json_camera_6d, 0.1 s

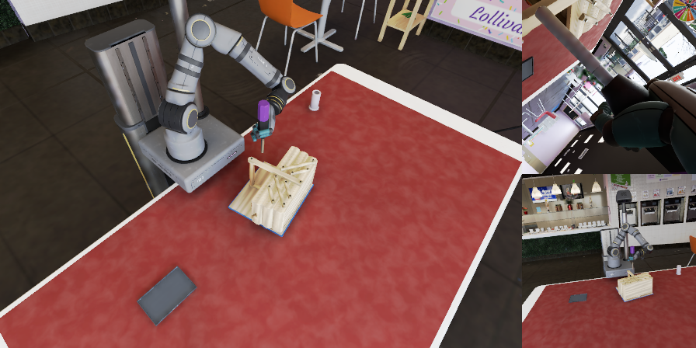R -40 -122 943, -88 42 -22, 47 75 -47, 0, tips 31 55 85, 16 29 61, 4 28 60. Base. Camera 946, 1 -61 -79
{"arm": {"position": [-0.040, -0.122, 0.943], "rotation": [0.034, 0.520, 0.853, 0.468, 0.746, -0.474], "gripper": 0.000, "thumb": [0.031, 0.055, 0.085], "index": [0.016, 0.029, 0.061], "middle": [0.004, 0.028, 0.060]}, "base": [0.000, 0.000, 0.000]}

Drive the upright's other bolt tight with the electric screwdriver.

{"arm": {"position": [-0.042, -0.122, 0.942], "rotation": [0.040, 0.518, 0.855, 0.468, 0.746, -0.474], "gripper": 0.000, "thumb": [0.029, 0.062, 0.081], "index": [0.018, 0.037, 0.042], "middle": [0.005, 0.038, 0.047]}, "base": [0.000, 0.000, 0.000]}
